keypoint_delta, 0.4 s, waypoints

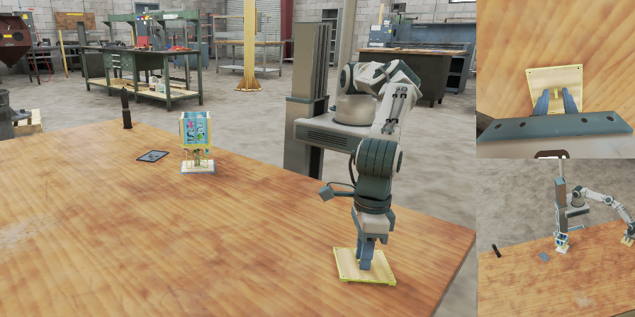R 259 451 607, 0 100 0, 12 0 99, 26. Base. Camera 1231, 0 35 94, 100 0 0

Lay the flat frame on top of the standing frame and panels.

R500500500503500525497500474
